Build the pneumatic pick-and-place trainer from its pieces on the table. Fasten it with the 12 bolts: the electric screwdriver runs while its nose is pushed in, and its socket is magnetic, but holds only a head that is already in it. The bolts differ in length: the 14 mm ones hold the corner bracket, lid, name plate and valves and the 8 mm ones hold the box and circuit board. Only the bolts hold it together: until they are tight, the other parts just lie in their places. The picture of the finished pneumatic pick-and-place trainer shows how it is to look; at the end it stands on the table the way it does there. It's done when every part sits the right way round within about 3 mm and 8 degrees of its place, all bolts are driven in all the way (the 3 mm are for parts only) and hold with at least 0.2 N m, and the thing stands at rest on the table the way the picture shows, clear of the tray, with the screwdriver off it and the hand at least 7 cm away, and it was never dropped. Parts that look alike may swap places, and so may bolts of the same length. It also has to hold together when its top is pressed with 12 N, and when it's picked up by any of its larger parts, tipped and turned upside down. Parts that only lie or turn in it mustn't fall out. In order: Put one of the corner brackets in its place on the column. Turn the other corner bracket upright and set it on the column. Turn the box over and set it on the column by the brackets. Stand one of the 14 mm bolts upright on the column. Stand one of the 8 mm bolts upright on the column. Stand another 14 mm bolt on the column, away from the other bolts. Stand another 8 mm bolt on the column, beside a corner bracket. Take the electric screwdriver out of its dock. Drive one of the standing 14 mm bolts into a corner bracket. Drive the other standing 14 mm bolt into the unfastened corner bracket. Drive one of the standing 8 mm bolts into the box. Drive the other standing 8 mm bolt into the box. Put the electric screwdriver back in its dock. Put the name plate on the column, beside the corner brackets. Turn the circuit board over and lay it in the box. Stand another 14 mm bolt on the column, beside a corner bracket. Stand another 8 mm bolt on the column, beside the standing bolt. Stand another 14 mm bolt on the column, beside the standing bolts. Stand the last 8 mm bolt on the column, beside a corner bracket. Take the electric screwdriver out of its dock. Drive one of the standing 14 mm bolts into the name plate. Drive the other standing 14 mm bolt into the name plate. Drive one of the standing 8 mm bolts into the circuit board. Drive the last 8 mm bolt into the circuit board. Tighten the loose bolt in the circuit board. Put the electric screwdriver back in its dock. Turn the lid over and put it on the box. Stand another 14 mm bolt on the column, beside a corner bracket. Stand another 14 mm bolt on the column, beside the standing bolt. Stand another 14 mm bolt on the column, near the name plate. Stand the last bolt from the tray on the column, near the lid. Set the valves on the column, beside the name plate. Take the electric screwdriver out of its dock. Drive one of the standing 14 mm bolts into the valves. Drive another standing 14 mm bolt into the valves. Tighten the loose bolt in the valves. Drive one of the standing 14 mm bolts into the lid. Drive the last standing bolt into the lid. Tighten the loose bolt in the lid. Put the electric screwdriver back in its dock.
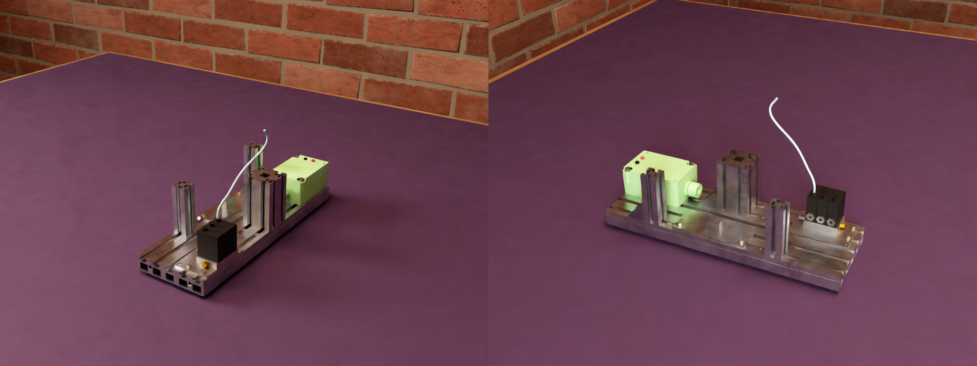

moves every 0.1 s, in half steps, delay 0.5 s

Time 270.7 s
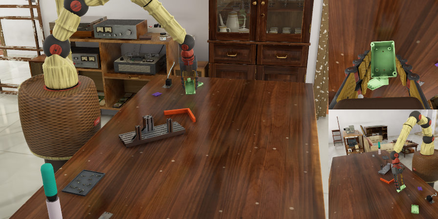C523 R528685765507598518400508495049e446547731

R502518504436492491500
R499524504448492492500
R498526503467496495500
R496524499
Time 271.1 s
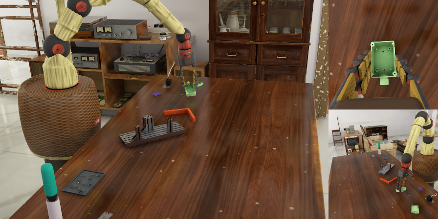C523 R528687766511597478401508487049e445551749

R497514498
hold
hold
hold
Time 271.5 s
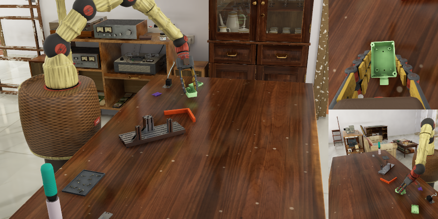C523 R528693768517582445402506479049e447565763

hold
hold
hold
hold
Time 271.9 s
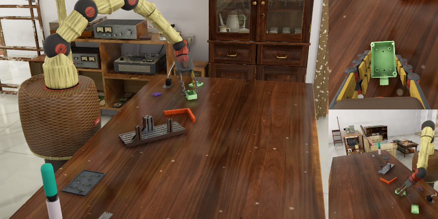C523 R528695767517582445402506479049e448567764

R498498499
R499500497498498499500
R501502496
R498502496
R497502498
R497500498
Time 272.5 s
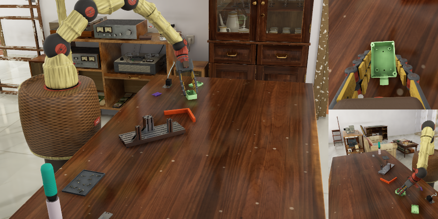C523 R528695767517582445402506479049e448567764

R497500498
R497500498
R497502498
R498496499
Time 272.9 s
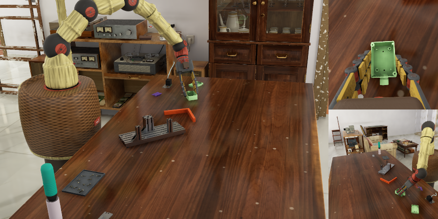C523 R528696767518581445403506478049e448568764

hold
hold
R497496498
hold
hold
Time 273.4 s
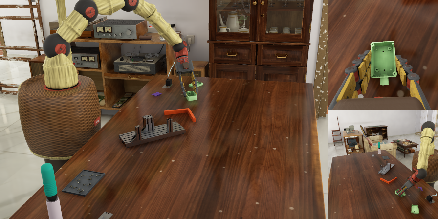C523 R528696767518581444403507478049e448569764

hold
hold
R497496498500500500519
hold
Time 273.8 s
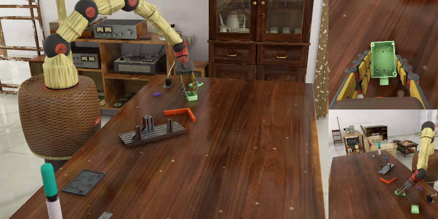C523 R528696767518581445403507478049e448568764

hold
hold
hold
hold
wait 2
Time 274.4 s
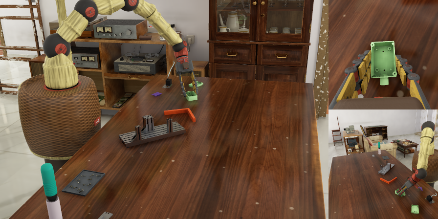C523 R528696767518581444403506478055e448568764

hold
hold
hold
hold
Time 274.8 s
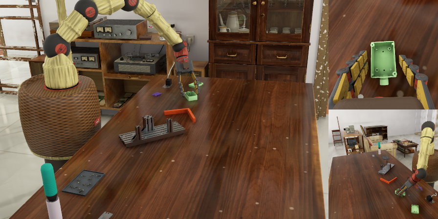C523 R528696767518581444403506478069e448568764

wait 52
R497494501
R494484508
R492470519
R490456527
R487450527503500499503
R492454509517500504503
R497466486534500510503
R504474464553498518503
R506480458566498520494
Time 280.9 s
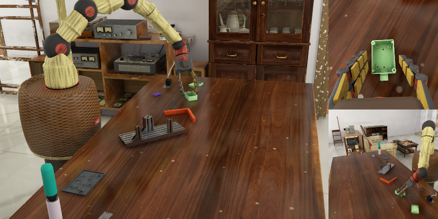C523 R527690771518581445403507478069e446566765

R510486456563498518500
R510494459549498513500
R508506474529500507504
R503514488512500503500
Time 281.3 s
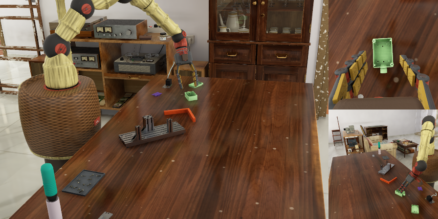C523 R527685768511594468402504478072e444554756

R498512496
hold
R498496496
hold
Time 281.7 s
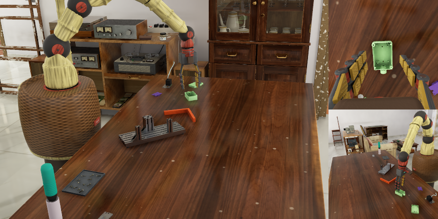C523 R529684762504600497402503479066e447548739

hold
hold
hold
hold
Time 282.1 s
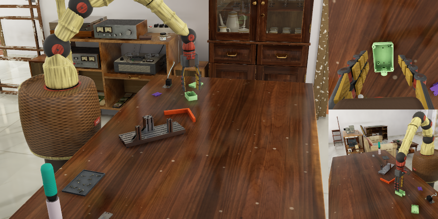C523 R529686762503600498402503479066e448549739

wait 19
R498498499
R498514499
R498532499
R497540498
R498534499
R497526498
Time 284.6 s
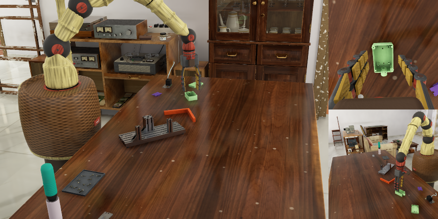C523 R529686762503600498402503479066e448549739

R496520499
R497510501
hold
R498496499
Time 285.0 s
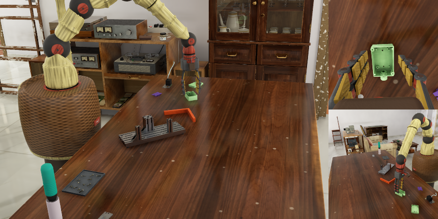C523 R529693762503600497402502479066e451554740

R498494499500500500480
hold
hold
hold
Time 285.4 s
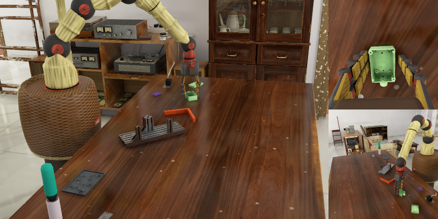C523 R529697762503600497402503479066e452556740

hold
hold
hold
hold
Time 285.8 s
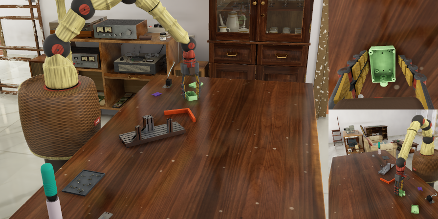C523 R529697762503600497402502479066e452556740

R497496498501500498494
hold
hold
hold
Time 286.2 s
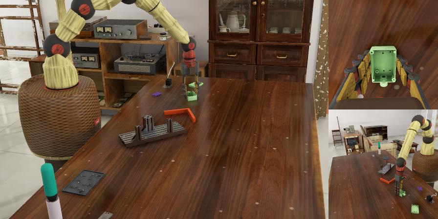C523 R529697762503600497402502479050e452556740

hold
hold
hold
hold
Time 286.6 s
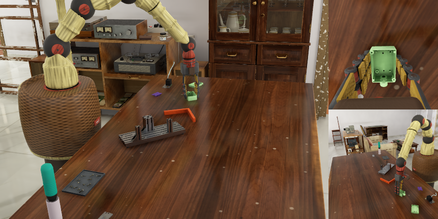C523 R529697762504600498402503479050e451556740

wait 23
R498486499
R498466499
R494438491500506500500
R484414480500512500500
R475404462502520501500
R463406444501524503500
R454420429501528503500
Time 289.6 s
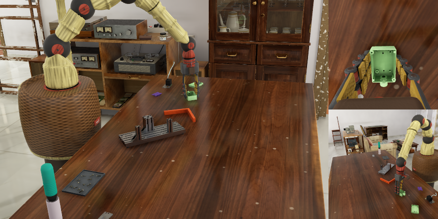C523 R529695762504600498402503479050e451554740

R450434419499528502500
R446444414499530502500
R442450414501530503500
R439458411501528503500
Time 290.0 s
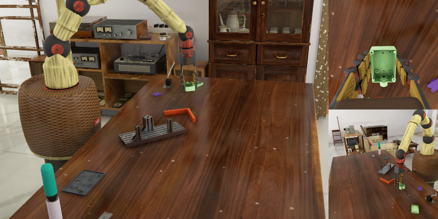C523 R524675753504600498400503493050e442541734

R434466408499528502500
R433472405499530502500
R436478405499530502500
R436482405501528503500
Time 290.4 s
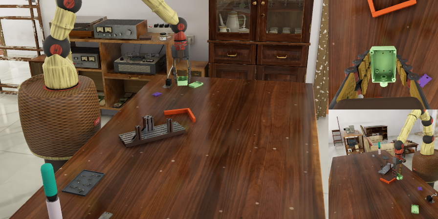C523 R513665736503600498401503514050e431529725

R432486407499528502500
R431486404499528502500
R432490400499528502500
R433492398499530502500
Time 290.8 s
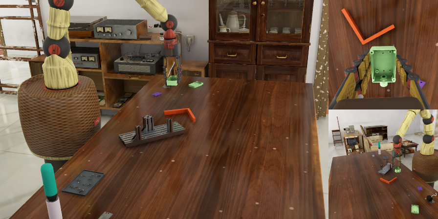C523 R500660716502600498406503534050e419521716

R438492401499530502500
R437496403499530502500
R435502402499528502500
R434512401499528502500
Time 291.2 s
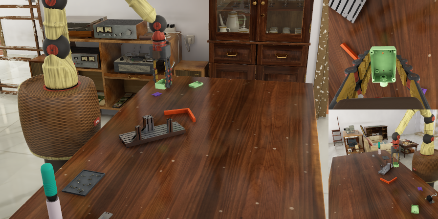C523 R488658699502600499413502549050e409516708

R433518403499528502500
R433528405499530502500
R436534408499530502500
R439542411499528502500
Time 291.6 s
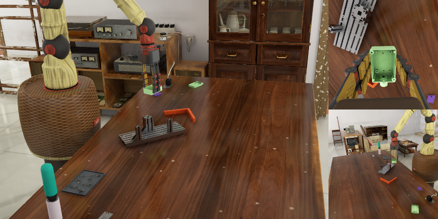C523 R475658679501600499425501567050e402514702

R440548413499528502500
R450556424499524502500
R462562439497518501500
R473564461496510502500
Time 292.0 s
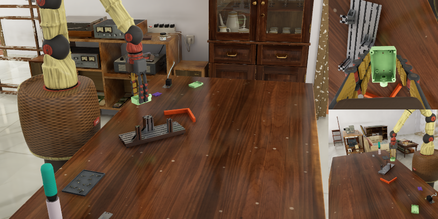C523 R462663660501600500441500580050e399515694

R482562481
R490554493
R494544498498500499500
R498530499
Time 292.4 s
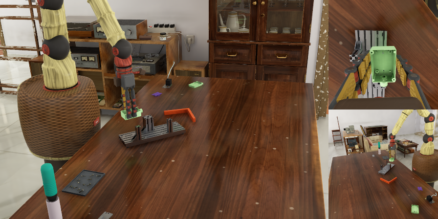C523 R452674645500600501455499589050e402521683

R498520499
R500510500
hold
hold
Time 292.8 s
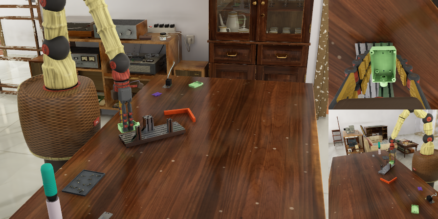C523 R450687642499600500456500590050e408527677

hold
hold
hold
hold
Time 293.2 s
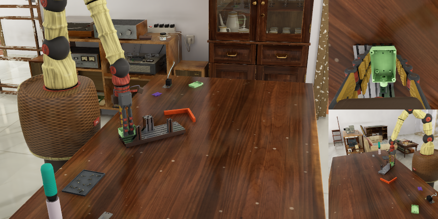C523 R450689642500600499456500590050e410529675

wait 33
R498500499
R501502498
R501504498
R500502500
R499502502
R499502502
R497502501
R497502501
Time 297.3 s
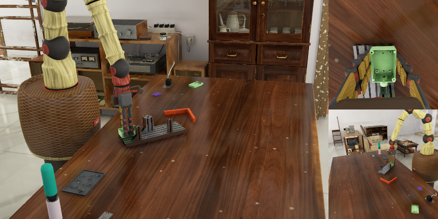C523 R450690641499600499456500590050e410529675

R499496502
hold
hold
R496498502
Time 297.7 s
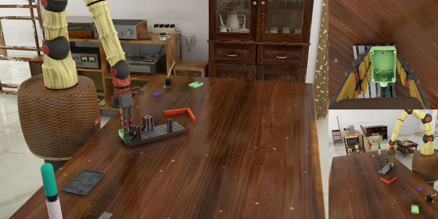C523 R450691641499600499456500590050e411530674

hold
hold
hold
hold
hold
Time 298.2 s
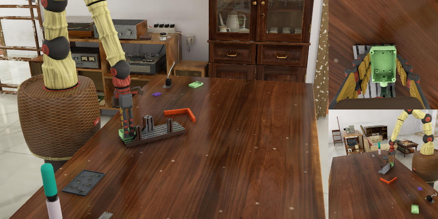C523 R450691641500600499456500590050e411530674

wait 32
R497498501
R497498498
R497500498
hold
R499498502
R501500503
R499500502500500500500
R498500503
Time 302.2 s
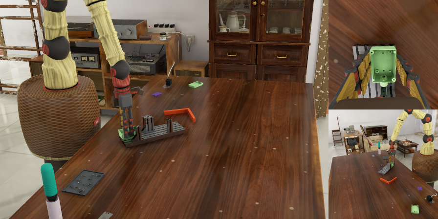C523 R450691641500600499456500590050e411530674

hold
R496500502
hold
R497500501
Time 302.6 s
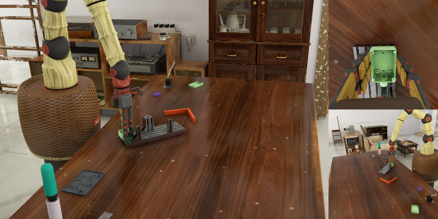C523 R450691641499600499456500590050e411530674

hold
hold
hold
hold
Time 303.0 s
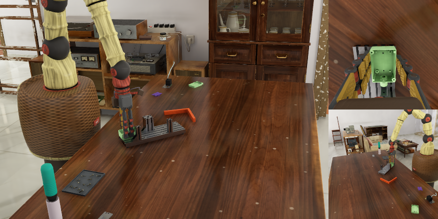C523 R450691641499600500456500590050e411530674

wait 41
R499498502
R499498502500500500515
R497496501500500500508
hold
hold
hold
R499498502
hold
hold
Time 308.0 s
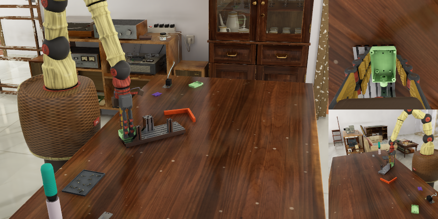C523 R450691641499600500456500590050e411530674

R499496502
hold
hold
hold
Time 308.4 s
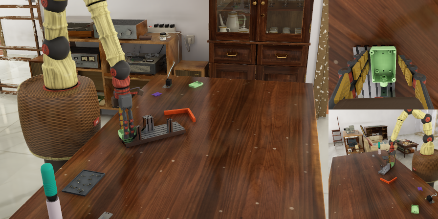C523 R450691641499600500456500590065e411530674

hold
hold
hold
hold
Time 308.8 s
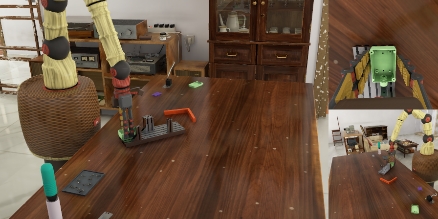C523 R450691641499600500456500590058e411530674

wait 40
R499492502
R499482502
R499468502
R498458503
R494454491500502500492
R484454470500506500500
R470456444500514500481
R458460422500524500500
R450464409502528501478
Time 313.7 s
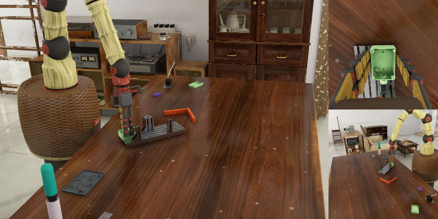C523 R450686641499600499456500590058e408527677

R446470404501530503500
R447476403499530502485
R446486400499532502500
R443490398499532502487
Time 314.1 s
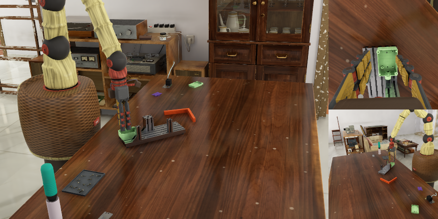C523 R446678633500600499463500593046e401523675

R443490398499532502500
R445490399499530502500
R448490401499530502500
R448490401496530502500
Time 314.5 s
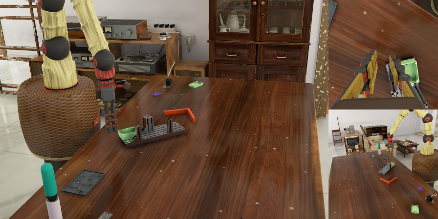C523 R434673611500600501486499599016e395524667

R448488401496532502500
R448484405499530502500
R453482416499526502500
R461484436499522502500
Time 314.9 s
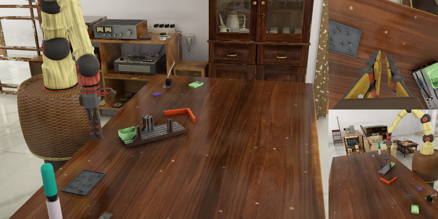C523 R424672592500600502506498600011e391528656

R475486457497516501500
R486490478497508501500
R496492492
hold
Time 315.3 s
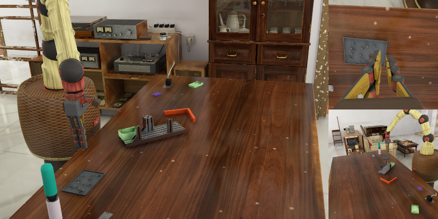C523 R412669570499600502529498596010e387533646

hold
hold
R498496503
hold
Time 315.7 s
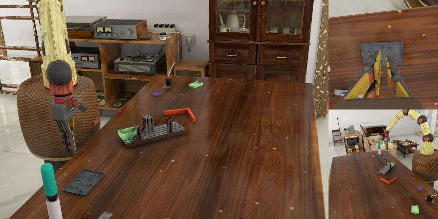C523 R408668564499600502536499593010e385534643

hold
hold
hold
hold
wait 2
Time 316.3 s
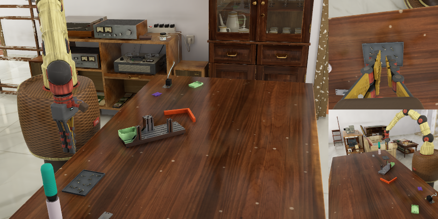C523 R408668564499600501536499593010e385534644

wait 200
R506506502498496499500
R521522502498486496500
R538546501496472495500
R555564500494460491500
R560576504494458491500
R552578505496466492500
R536566504494478494500
R516548505
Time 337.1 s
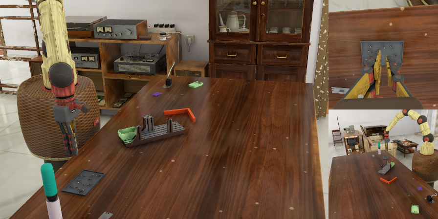C523 R414674563501600500523500597010e387536642

R501530506
R496520502
R496514502
hold
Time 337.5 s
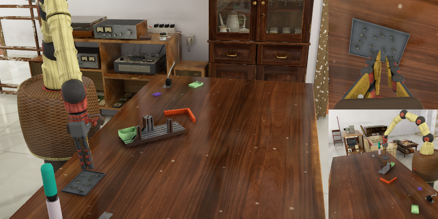C523 R423689563505600498503502600010e393545636

R499500502
R499496502
hold
hold
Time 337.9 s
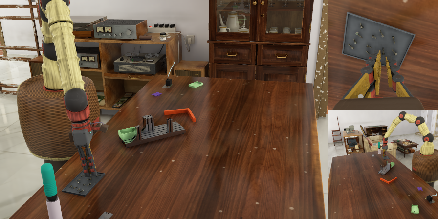C523 R424694564506600497502503600010e394549634

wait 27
R499500502
R502506501500498500500
R503506502
R501502503
hold
R498496503
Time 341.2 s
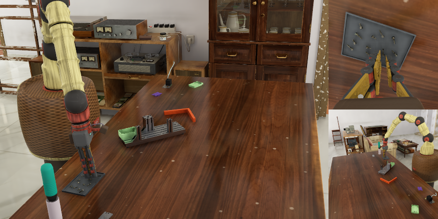C523 R424695564507600497502503600010e394549634

hold
hold
hold
hold
